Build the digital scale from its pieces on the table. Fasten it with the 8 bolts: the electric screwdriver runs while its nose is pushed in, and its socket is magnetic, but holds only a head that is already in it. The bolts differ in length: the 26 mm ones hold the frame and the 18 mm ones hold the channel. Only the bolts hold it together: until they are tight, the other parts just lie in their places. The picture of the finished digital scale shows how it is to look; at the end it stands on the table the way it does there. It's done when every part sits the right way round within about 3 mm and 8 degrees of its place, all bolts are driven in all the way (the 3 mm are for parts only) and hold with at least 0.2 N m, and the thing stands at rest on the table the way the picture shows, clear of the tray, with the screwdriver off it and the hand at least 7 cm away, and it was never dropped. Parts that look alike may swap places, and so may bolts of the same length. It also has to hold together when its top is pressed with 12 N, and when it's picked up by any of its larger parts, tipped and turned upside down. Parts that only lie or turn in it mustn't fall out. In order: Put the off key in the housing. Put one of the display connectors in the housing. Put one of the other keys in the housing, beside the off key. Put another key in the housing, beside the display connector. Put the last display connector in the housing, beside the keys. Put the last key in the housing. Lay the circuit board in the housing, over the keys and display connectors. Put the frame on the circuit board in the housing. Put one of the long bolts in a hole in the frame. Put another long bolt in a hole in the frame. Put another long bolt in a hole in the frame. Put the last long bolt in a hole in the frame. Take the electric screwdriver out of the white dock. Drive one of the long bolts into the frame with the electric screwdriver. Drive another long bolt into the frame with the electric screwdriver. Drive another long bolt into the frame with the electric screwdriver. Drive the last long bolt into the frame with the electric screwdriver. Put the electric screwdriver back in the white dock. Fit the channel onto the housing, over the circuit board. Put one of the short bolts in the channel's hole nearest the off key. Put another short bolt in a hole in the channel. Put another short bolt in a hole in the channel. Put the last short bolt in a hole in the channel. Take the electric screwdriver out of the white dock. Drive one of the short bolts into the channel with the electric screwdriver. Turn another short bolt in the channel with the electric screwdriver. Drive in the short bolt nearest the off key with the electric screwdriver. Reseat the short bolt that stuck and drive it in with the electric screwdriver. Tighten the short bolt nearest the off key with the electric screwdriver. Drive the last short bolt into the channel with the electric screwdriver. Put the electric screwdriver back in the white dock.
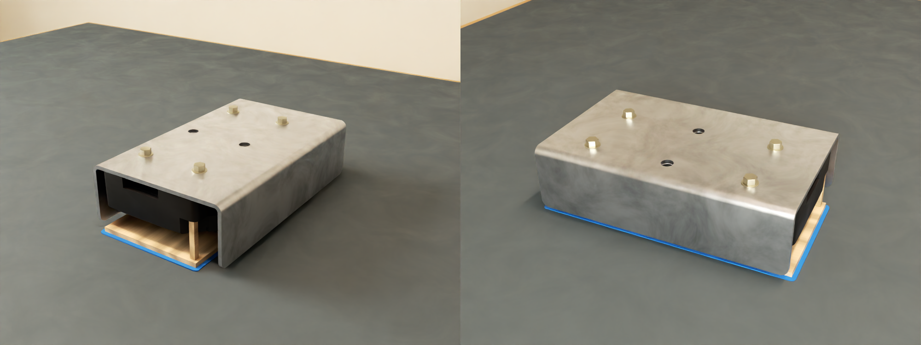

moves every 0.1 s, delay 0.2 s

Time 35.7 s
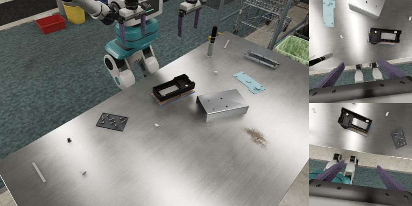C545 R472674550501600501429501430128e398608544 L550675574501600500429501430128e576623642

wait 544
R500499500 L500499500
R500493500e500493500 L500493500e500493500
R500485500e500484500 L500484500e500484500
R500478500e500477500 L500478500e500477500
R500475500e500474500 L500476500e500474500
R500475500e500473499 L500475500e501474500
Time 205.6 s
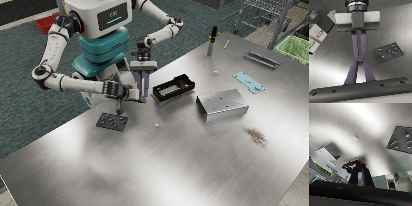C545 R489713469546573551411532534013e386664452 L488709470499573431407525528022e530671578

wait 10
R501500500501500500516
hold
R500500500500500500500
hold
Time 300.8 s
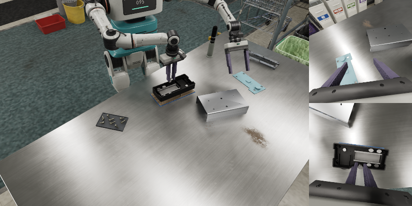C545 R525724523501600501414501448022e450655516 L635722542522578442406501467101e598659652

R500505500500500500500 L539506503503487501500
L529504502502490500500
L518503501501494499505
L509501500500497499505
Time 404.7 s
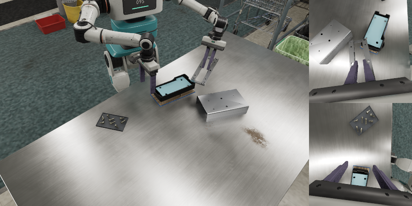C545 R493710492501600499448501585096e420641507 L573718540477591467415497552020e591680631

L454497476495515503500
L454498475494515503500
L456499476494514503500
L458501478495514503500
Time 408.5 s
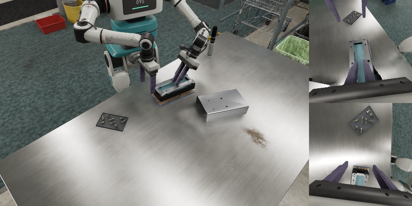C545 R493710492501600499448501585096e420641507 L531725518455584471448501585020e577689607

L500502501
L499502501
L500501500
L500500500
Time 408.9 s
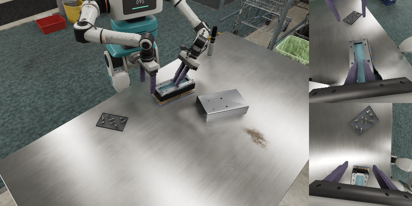C545 R493710492501600499448501585096e420641507 L531726518454584471448501585020e577690608

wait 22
L500500500
L501502500
L501505501
L501505501
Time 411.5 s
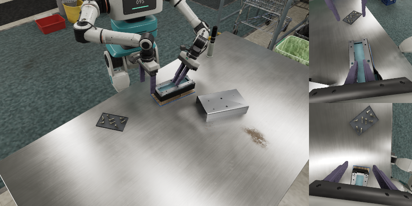C545 R493710492501600499448501585096e420641507 L531726518454584471448501585020e577690608

L501503500
L501501499
L501501499500500500500
L501501500
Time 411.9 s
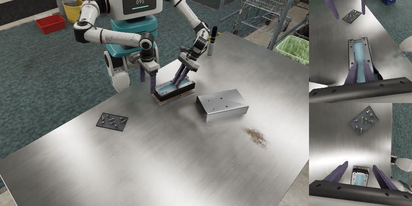C545 R493710492501600499448501585096e420641507 L532728518454584471448501585020e577690609

hold
L500500501
hold
L499499500
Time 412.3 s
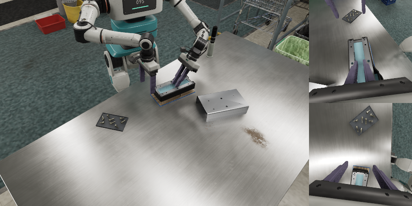C545 R493710492501600499448501585096e420641507 L532729518454584471448501585020e577691609

L500500499
hold
hold
L500500500
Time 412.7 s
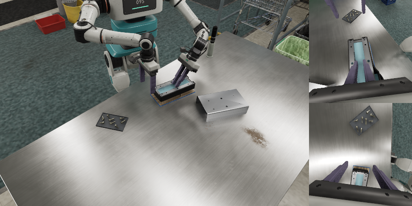C545 R493710492501600499448501585096e420641507 L532729518454584471448501586020e576691609

hold
hold
hold
hold
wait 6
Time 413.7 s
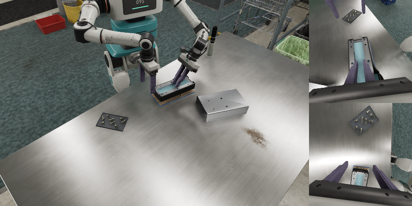C545 R493710492501600499448501585096e420641507 L532729518454584471448501586020e576691609

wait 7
L500500500
hold
hold
hold
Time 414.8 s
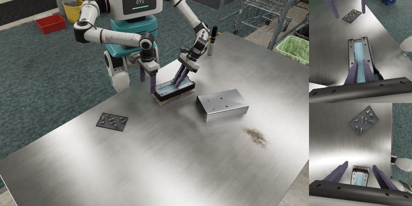C545 R493710492501600499448501585096e420641507 L532730518454584471448501586020e576691609

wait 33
L500499501
hold
L500500500
L500501500500500500490
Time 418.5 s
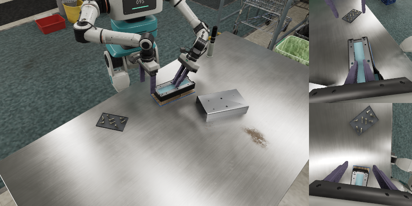C545 R493710492501600499448501585096e420641507 L531730518454584471448501586020e576691609

hold
hold
hold
hold
hold
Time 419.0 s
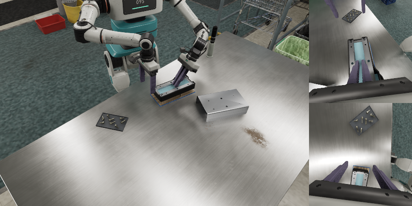C545 R493710492501600499448501585096e420641507 L531730518454584471448501586010e576691609

hold
L500498500
L500495500
L500490500
L500485500
L500482500
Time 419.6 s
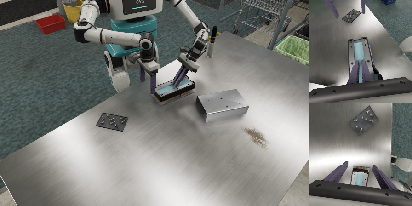C545 R493710492501600499448501585096e420641507 L531728518454584471448501585010e577690608

L499481501
L499483500
L500486500
L500492500
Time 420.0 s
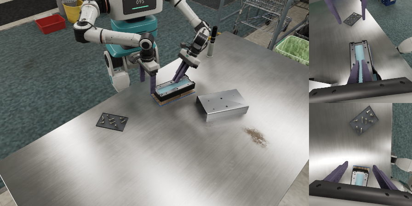C545 R493710492501600499448501585096e420641507 L531720518454584471448501585010e578688607

L500497500
hold
hold
hold
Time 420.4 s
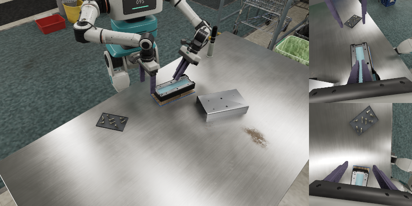C545 R493710492501600499448501585096e420641507 L531717518454584471448501585010e578687606

hold
B500500498
R497500499 L498500498500501500500 B500500493
R492500498500501500500 L494500496500502500500 B500500485
R488500497500503500500 L490500494500503500500 B500500477
R485500498500504500500 L488500494500503500500 B500500469
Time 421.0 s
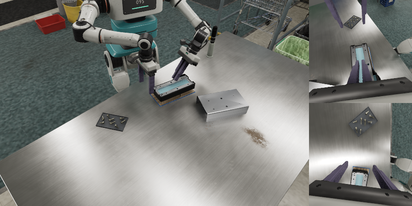C545 R489710491500600499450501587096e416641508 L528717516453584472451501587010e577687602

R484500498500503500500 L487500494500503500500 B500500462
R485500498500503500500 L488500494500503499500 B500500456
R486500499500503500500 L488500494500503499500 B500500449
R486500500500503500500 L488500495500503500500 B500500443
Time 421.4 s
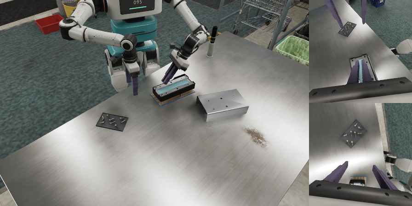C545 R467710489501600499465501594096e397641515 L510717507449584481466501594010e571686585

R486500501501503500500 L488499496500503500500 B500500437
R487500502501503500500 L489499497499502500500 B500500433
R490500503500502500500 L490500499499502500500 B500500429
R491500502500502500500 L492500500500502500500 B500500425
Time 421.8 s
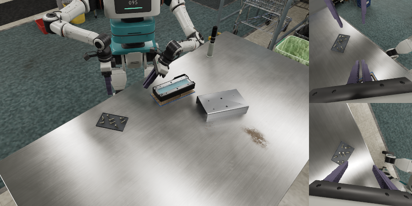C545 R436710492501600499488501599096e372641532 L481717499446584493489501599010e557685562

R492500502 L492500499 B500500422
R493500503500501500500 L493500500500501500500 B500500421
R496500503500501500500 L495500500 B500500420
R497500502 L497499500 B500500419
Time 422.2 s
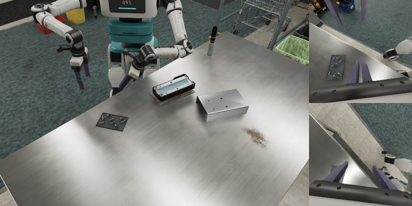C545 R402711504501600499515501599096e350641559 L448717499446584508516501599010e538685541

R498500501 L498500500 B500500419
B500500420
R501500500 L501500500 B500500422
R502500498 L503500499 B500500425
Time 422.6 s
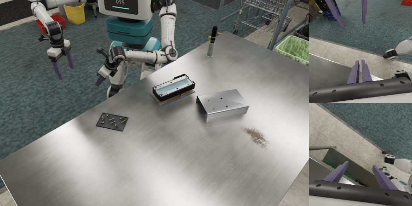C545 R374711524501600499539501592096e338641590 L417717507450584521540501592010e514685525

R503500496 L504500498 B500500428
R504500495500499501500 L505500498500499500500 B500500432
R505500495500498501500 L506499497500498500500 B500500437
R506500493500498500500 L507499495500498501500 B500500443
